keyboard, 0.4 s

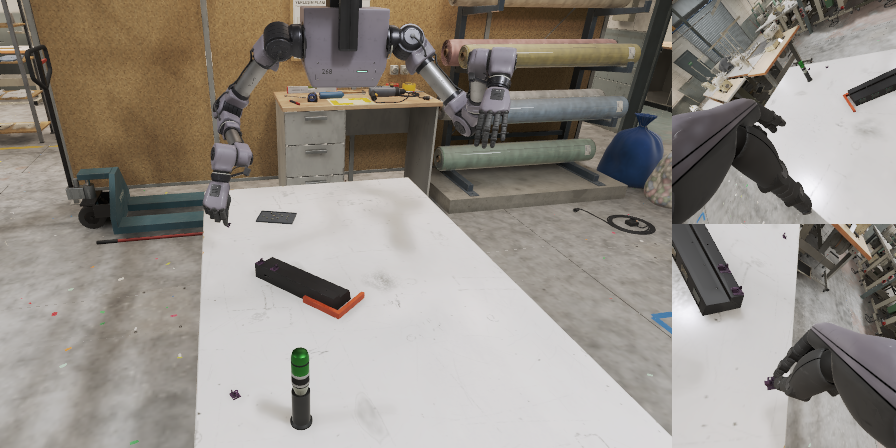R -362 708 1412, 0 97 26, -16 25 -95, 0, tips 14 40 124, 21 51 126, 5 44 69, -12 41 61, -27 38 55. L 426 371 1301, 1 100 0, 37 0 93, 96, tips 15 12 123, 26 -105 124, 5 -106 125, -16 -106 122, -40 -102 103. Base. Camera 831, 1 45 89, 100 -2 0

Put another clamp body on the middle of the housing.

R> d11 s44 i4 q7 l15
